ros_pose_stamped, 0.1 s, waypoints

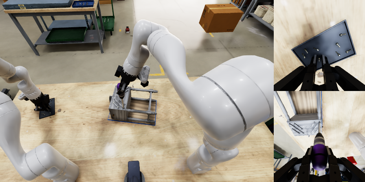R 353 40 314, 9 37 -92, -97 26 1, 33. L 459 567 29, 0 0 -100, 98 -19 0, 12. Camera -84 -5 821, 63 -4 -77, -7 -100 0
right_pose: {position: {x: 0.3534, y: 0.0405, z: 0.3140}, orientation: {x: -0.598, y: 0.778, z: 0.121, w: 0.152}}
right_gripper: {position: 0.0330}
left_pose: {position: {x: 0.4589, y: 0.5673, z: 0.0293}, orientation: {x: 0.771, y: 0.637, z: -0.001, w: 0.001}}
left_gripper: {position: 0.0123}

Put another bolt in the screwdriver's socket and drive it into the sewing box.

right_pose: {position: {x: 0.3531, y: 0.0403, z: 0.3098}, orientation: {x: -0.598, y: 0.778, z: 0.119, w: 0.153}}
right_gripper: {position: 0.0218}
left_pose: {position: {x: 0.4586, y: 0.5627, z: 0.0293}, orientation: {x: 0.772, y: 0.636, z: -0.003, w: 0.001}}
